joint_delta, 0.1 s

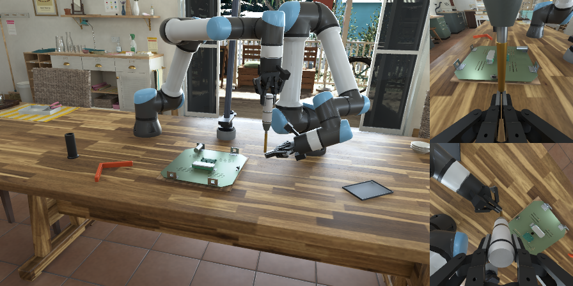R joints 54 32 55 87 90 11, 368 239 1067, 0 1 -100, 68 -73 0, 35. L joints -37 -1 145 92 44 30, 370 267 851, 0 -90 -43, -100 0 0, 2. Camera 1522 347 1338, -90 -24 -37, -26 96 1

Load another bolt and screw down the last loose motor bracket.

R502502495494505502488 L500500500500500500514
